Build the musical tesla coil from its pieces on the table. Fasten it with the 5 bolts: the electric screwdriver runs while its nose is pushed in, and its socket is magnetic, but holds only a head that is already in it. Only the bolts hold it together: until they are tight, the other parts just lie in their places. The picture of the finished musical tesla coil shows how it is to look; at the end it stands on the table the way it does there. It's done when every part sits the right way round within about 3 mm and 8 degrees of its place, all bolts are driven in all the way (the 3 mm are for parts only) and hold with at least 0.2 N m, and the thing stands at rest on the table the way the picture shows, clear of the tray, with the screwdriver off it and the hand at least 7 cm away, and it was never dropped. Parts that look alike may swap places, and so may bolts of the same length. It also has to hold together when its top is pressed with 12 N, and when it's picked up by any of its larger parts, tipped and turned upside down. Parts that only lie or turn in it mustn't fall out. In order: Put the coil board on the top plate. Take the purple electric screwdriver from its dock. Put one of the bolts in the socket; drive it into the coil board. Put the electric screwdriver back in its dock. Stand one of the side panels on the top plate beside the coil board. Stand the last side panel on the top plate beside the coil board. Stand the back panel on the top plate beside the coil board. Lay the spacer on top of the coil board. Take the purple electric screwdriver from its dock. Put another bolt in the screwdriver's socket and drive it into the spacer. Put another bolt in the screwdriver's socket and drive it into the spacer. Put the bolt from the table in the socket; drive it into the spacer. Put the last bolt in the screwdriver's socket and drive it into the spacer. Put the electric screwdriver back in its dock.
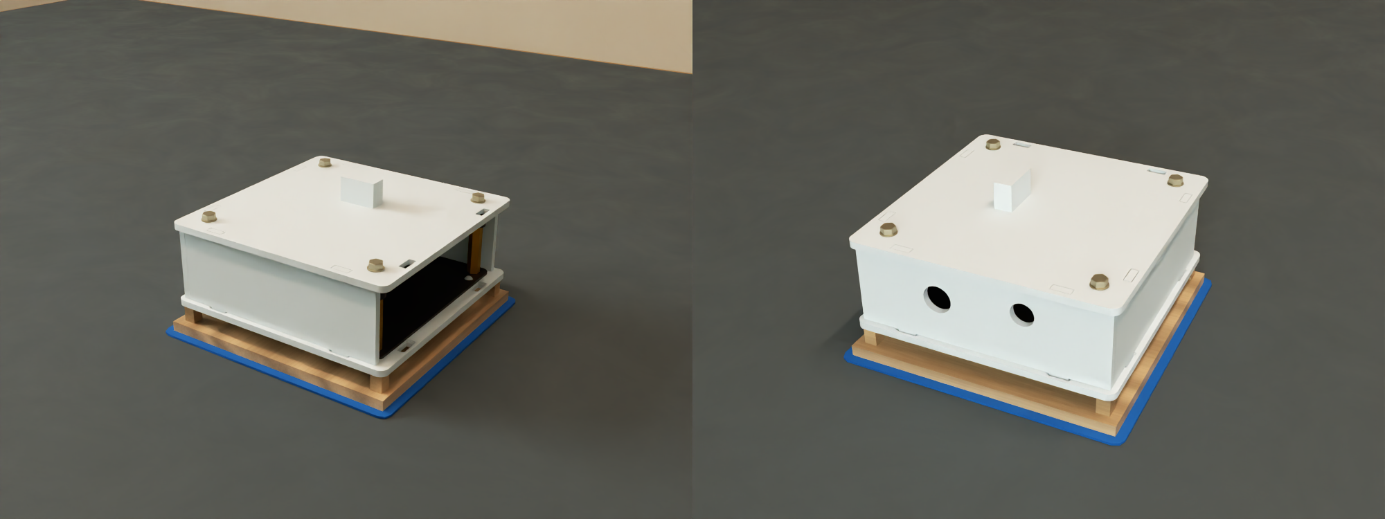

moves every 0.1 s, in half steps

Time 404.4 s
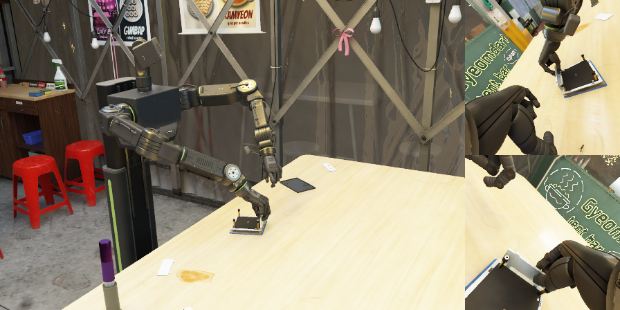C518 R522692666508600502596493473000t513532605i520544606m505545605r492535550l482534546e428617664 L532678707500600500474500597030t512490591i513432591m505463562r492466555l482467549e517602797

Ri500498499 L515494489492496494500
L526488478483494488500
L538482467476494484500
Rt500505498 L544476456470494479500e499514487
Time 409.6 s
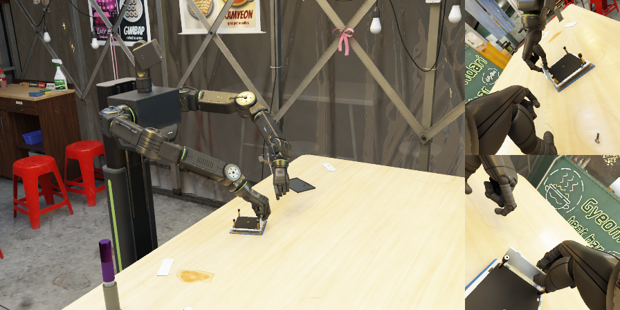C518 R522692666508600502596493473000t513533604i520545606m505545605r492535550l482534546e428617664 L540690703500600499508501600030t512490591i513432591m505463562r492466555l482467549e514613787

hold
hold
hold
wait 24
Rt501505498
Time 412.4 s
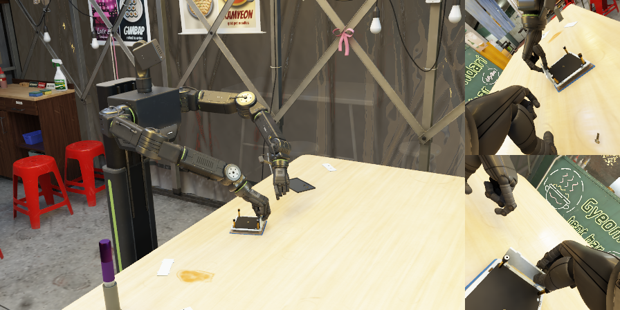C518 R522692666508600502596493473000t513533605i520545606m505545605r492535550l482534546e428617664 L540690703500600499508501600030t512490591i513432591m505463562r492466555l482467549e514613787

hold
hold
R496500501500498500500
hold
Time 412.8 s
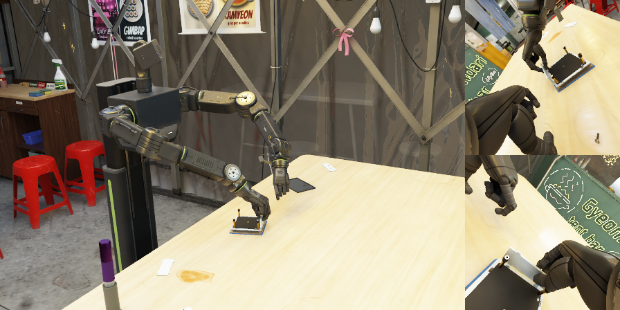C518 R522692666508600502596493473000t513533604i520545606m505545605r492535550l482534546e428617664 L540690703500600499508501600030t512490591i513432591m505463562r492466555l482467549e514613787

R493502501500496500500
hold
hold
hold
hold
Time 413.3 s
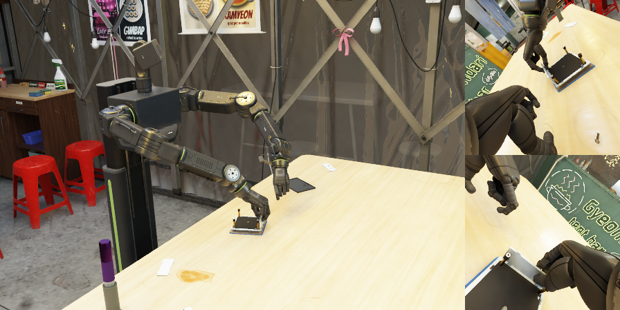C518 R521693666508600502597493475000t513533604i520545606m505545605r492535550l482534546e428617663 L540690703500600499508501600030t512490591i513432591m505463562r492466555l482467549e514613787

Rt500505498m500497499
hold
hold
hold
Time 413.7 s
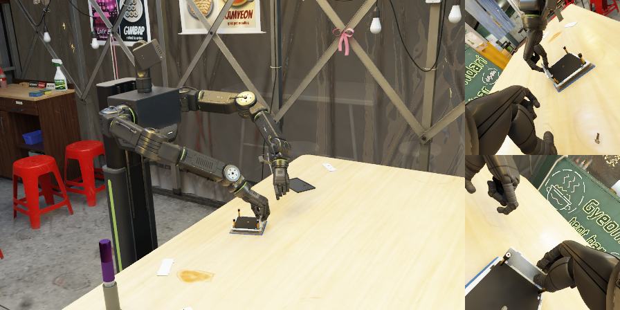C518 R521693666508600502597493475000t513533604i520544606m505545605r492535550l482534546e428617663 L540690703500600499508501600030t512490591i513432591m505463562r492466555l482467549e514613787

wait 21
R497500503500498497500
R497500506497496494500
R497502506t501505499
R498502504
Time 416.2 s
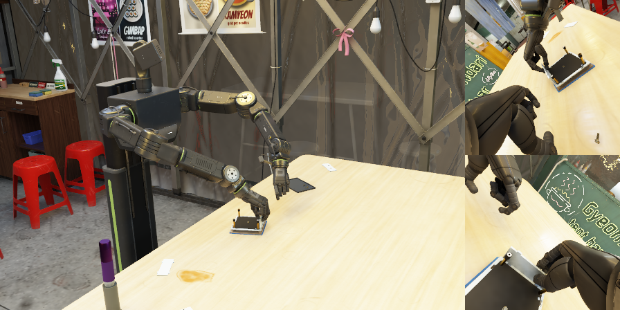C518 R521693666510599502597491476000t513532604i520544606m505545605r492535550l482534546e427617663 L540690703500600499508501600030t512490591i513432591m505463562r492466555l482467549e514613787

hold
R497502503
R496502501
hold
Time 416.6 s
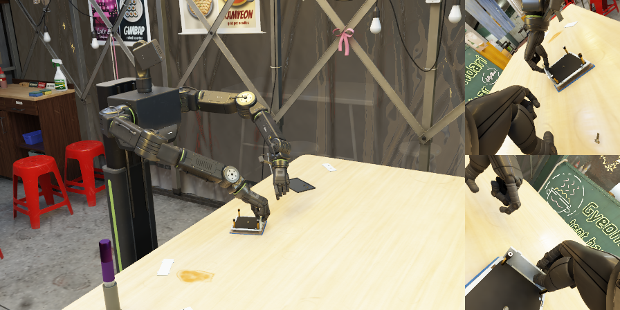C518 R521693666510599502597490477000t513533604i520544606m505545605r492535550l482534546e427618663 L540690703500600499508501600030t512490591i513432591m505463562r492466555l482467549e514613787

R496500498
hold
hold
hold
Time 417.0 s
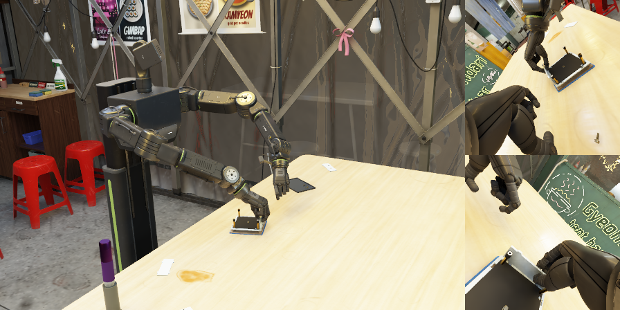C518 R521693666510599502597490477000t513533604i520544606m505545605r492535550l482534546e427618663 L540690703500600499508501600030t512490591i513432591m505463562r492466555l482467549e514613787

R497500503t500505498
hold
R498500504
hold
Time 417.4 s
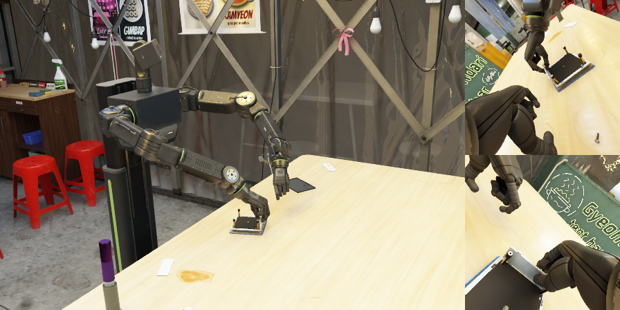C518 R521694666510599502597490477000t513533604i520544606m505545605r492535550l482534546e427618663 L540690703500600499508501600030t512490591i513432591m505463562r492466555l482467549e514613787

R499500501
R497500500
hold
R497502500
R497504500
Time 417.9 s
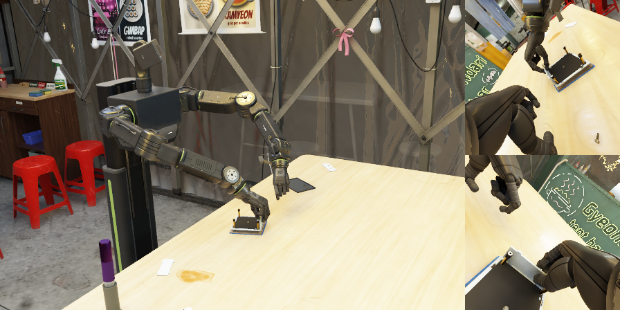C518 R521694666510599502597490477000t513533604i520544606m505545605r492535550l482534546e427618663 L540690703500600499508501600030t512490591i513432591m505463562r492466555l482467549e514613787

R496504501
R496506501
hold
R499498501
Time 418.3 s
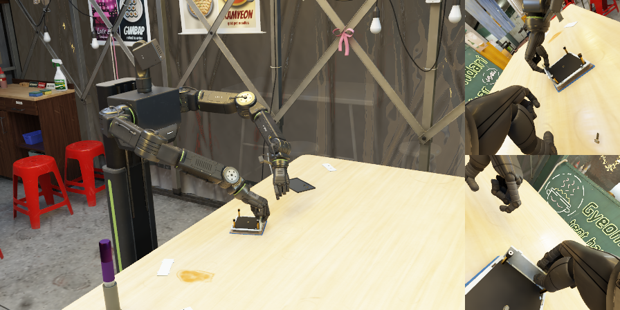C518 R521694666511599502597490477000t513533604i520545606m505545605r492535550l482534546e427618663 L540690703500600499508501600030t512490591i513432591m505463562r492466555l482467549e514613787

hold
hold
hold
hold
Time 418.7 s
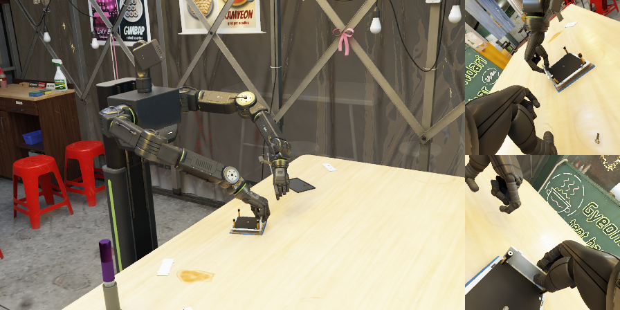C518 R521694666510599502597490477000t513533604i520545606m505545605r492535550l482534546e427618663 L540690703500600499508501600030t512490591i513432591m505463562r492466555l482467549e514613787

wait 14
Rm499497498
hold
hold
hold
hold
hold
hold
hold
Rt500504499
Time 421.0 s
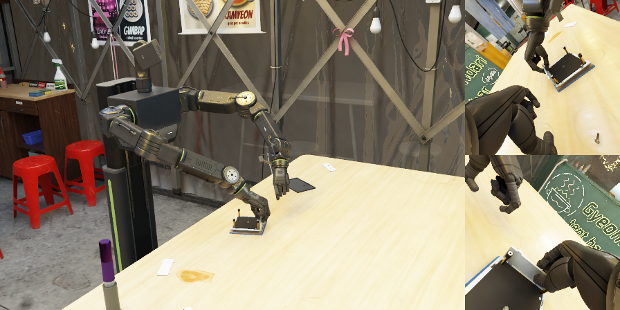C518 R521694666510599502597490477000t513533604i520545606m505545605r492535550l482534546e427618663 L540690703500600499508501600030t512490591i513432591m505463562r492466555l482467549e514613787

R496498501
R494498500m500498499
Rt500505499
R497498503
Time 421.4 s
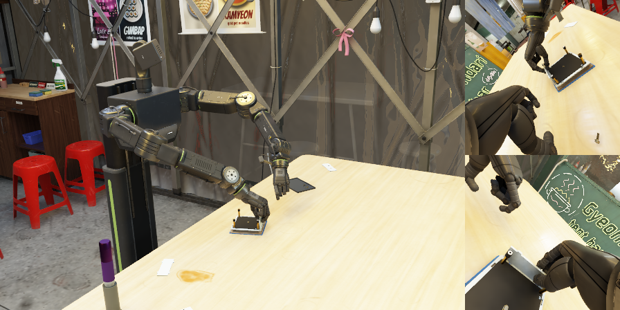C518 R521694666510599502597490477000t513532604i520544606m505545605r492535550l482534546e427618663 L540690703500600499508501600030t512490591i513432591m505463562r492466555l482467549e514613787

hold
hold
hold
R497500500
hold
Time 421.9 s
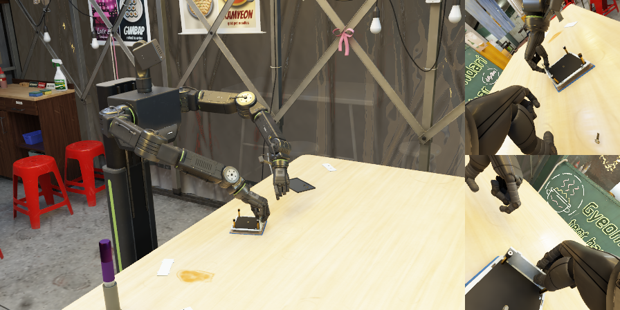C518 R521694666510599502597490477000t513533604i520544606m505545605r492535550l482534546e427618663 L540690703500600499508501600030t512490591i513432591m505463562r492466555l482467549e514613787

hold
R499500501
hold
R497502503
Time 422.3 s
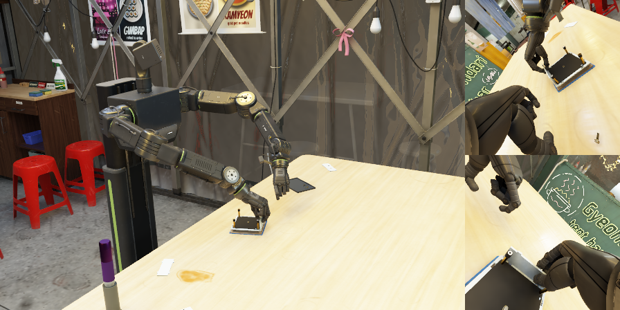C518 R521694666510599502597490477000t513533604i520544606m505545605r492535550l482534546e427618663 L540690703500600499508501600030t512490591i513432591m505463562r492466555l482467549e514613787

hold
R497504503
hold
hold
R499498501
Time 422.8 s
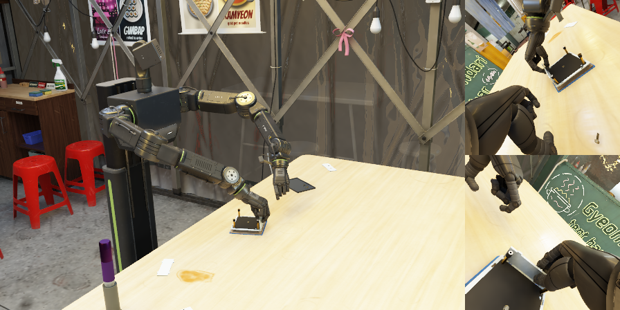C518 R521694666510599502597490477000t513533604i520544605m505545605r492535550l482534546e427618663 L540690703500600499508501600030t512490591i513432591m505463562r492466555l482467549e514613787

hold
hold
hold
hold
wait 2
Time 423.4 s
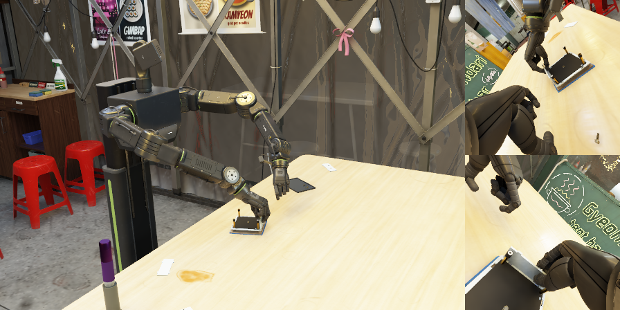C518 R521694666510599502597490477000t512533605i520544605m505545605r492535550l482534546e427618663 L540690703500600499508501600030t512490591i513432591m505463562r492466555l482467549e514613787

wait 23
Rt500506498
hold
hold
hold
hold
hold
hold
hold
hold
hold
hold
hold
R497496503500500503500
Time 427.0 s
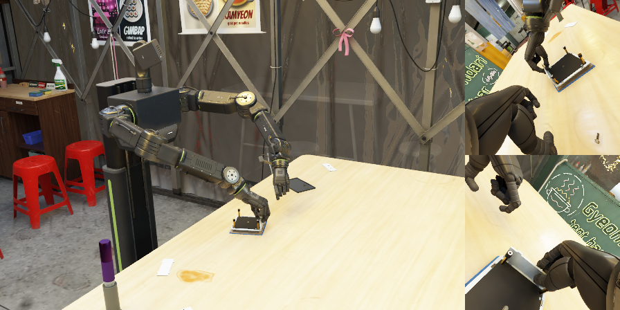C518 R521694666510599502597490477000t512533604i520544605m505545605r492535550l482534546e427618663 L540690703500600499508501600030t512490591i513432591m505463562r492466555l482467549e514613787

R497494503
R499492501501502504500
hold
Rt501505498
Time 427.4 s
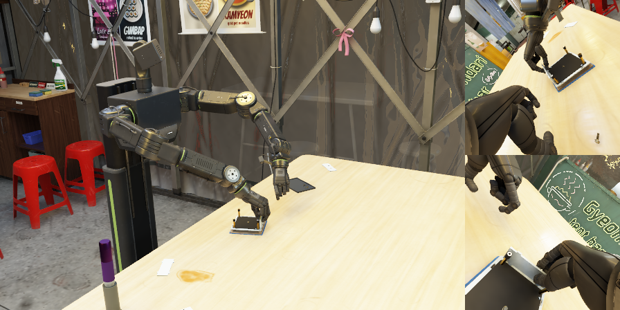C518 R521693666508600502597492476000t512533604i520544606m505545605r492535550l482534546e428617663 L540690703500600499508501600030t512490591i513432591m505463562r492466555l482467549e514613787

hold
hold
hold
hold
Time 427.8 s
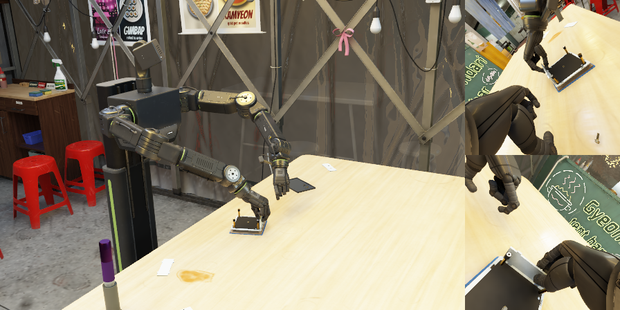C518 R521693666508600502597493476000t513533604i520544606m505545605r492535550l482534546e428617663 L540690703500600499508501600030t512490591i513432591m505463562r492466555l482467549e514613787

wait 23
R494500503503500500500
R494502503
R496504501
hold
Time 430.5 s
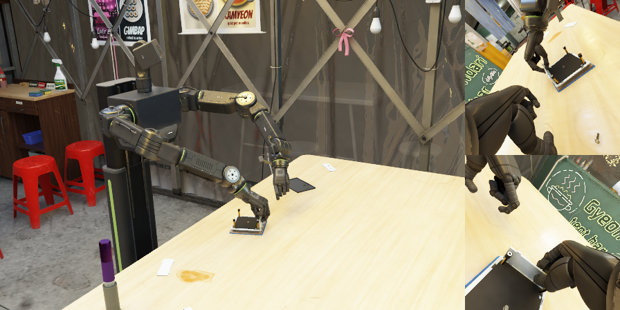C518 R521694666508600503597493476000t513533604i520544606m505545605r492535550l482534546e428617663 L540690703500600499508501600030t512490591i513432591m505463562r492466555l482467549e514613787

R497502503
R496502501
hold
R496500498
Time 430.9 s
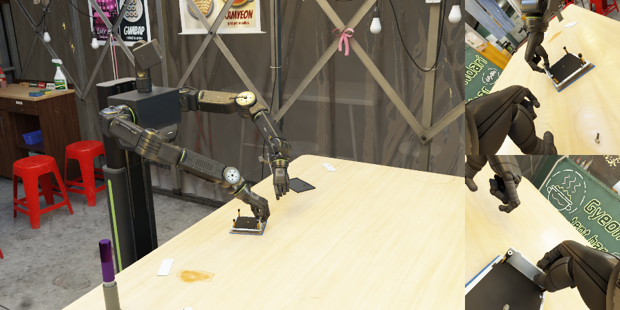C518 R521694666508600503597493476000t513533604i520544606m505545605r492535550l482534546e428618663 L540690703500600499508501600030t512490591i513432591m505463562r492466555l482467549e514613787

hold
Rt500505498
R497498503
hold
R498500504
R498500504t500505499
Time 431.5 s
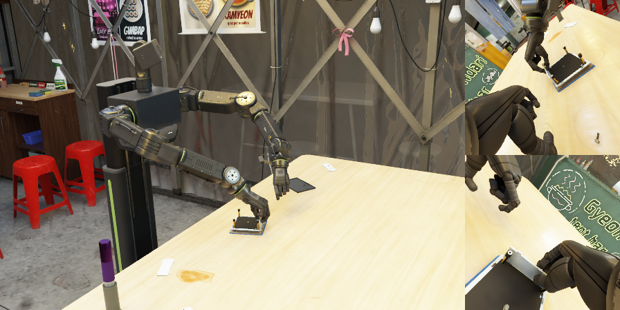C518 R521694666508600503597493476000t513533604i520544606m505545605r492535550l482534546e428618663 L540690703500600499508501600030t512490591i513432591m505463562r492466555l482467549e514613787

hold
hold
R496500501
hold
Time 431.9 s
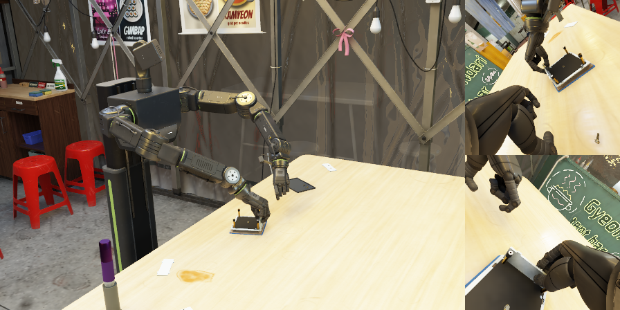C518 R521694666508600503597493476000t513533604i520544606m505545605r492535550l482534546e428618664 L540690703500600499508501600030t512490591i513432591m505463562r492466555l482467549e514613787

R496502501
hold
R497502503
R497502503
hold
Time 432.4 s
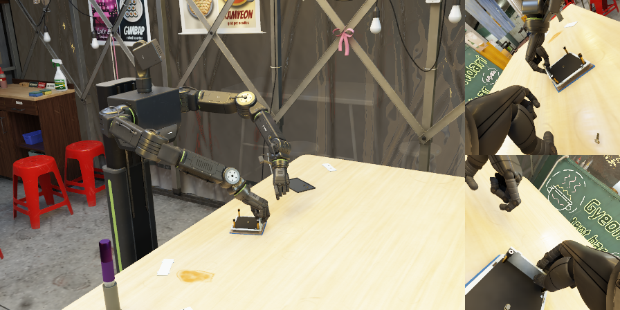C518 R521695666508600503597493476000t512533604i520544606m505545605r492535550l482534546e428618664 L540690703500600499508501600030t512490591i513432591m505463562r492466555l482467549e514613787

R499502501
hold
hold
hold
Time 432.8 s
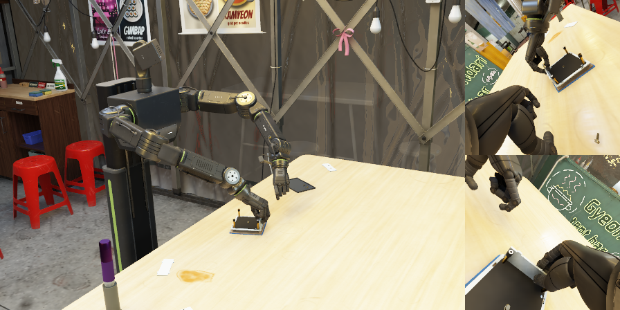C518 R521695666508600503597493476000t512533604i520544605m505545605r492535550l482534546e428618664 L540690703500600499508501600030t512490591i513432591m505463562r492466555l482467549e514613787

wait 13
Rt500506498
hold
hold
hold
hold
hold
hold
hold
hold
hold
Rt501505498
Rt500503499i500498500m500499500
Rt500501500i500499500m500499500
Rt500499500i500501500m500501500
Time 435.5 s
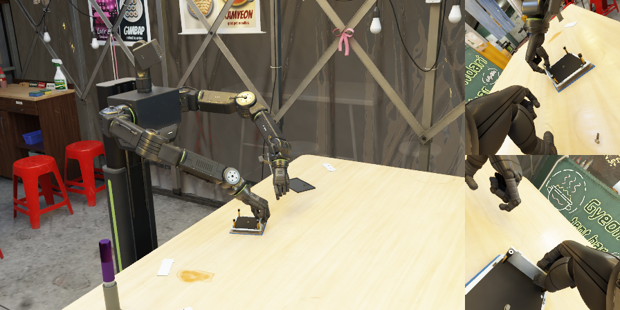C518 R521695666508600503597493476000t512532604i520545606m505545605r492535550l482534546e428618664 L540690703500600499508501600030t512490591i513432591m505463562r492466555l482467549e514613787

Rt500498500i500502500m500502500
Rt500498500i500503500m500503500
Rt500497500i500503500m500503500
Rt500492500i500509499m500508500r500500502l500500501
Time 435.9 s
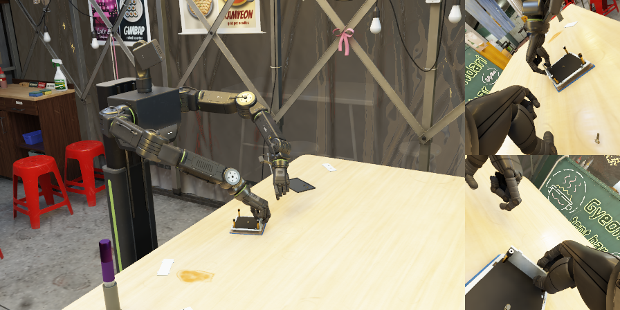C518 R521695666508600503597493476006t512529604i520548606m505548605r492535550l482534546e428618664 L540690703500600499508501600030t512490591i513432591m505463562r492466555l482467549e514613787

Rt500493500l500499502
Rr500500503l500499503
hold
Rm500501500l500499502
Rr500500501l500500501
Rl500500501
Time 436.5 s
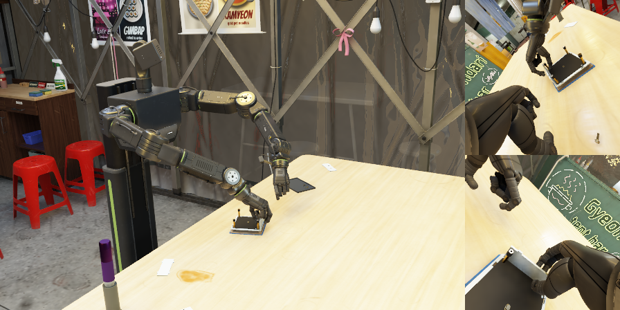C518 R521695666508600503597493476019t512523604i520555605m505555605r492535554l482533549e428618664 L540690703500600499508501600030t512490591i513432591m505463562r492466555l482467549e514613787

hold
Rr500499502
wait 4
R497496503
R497490503
R497478503
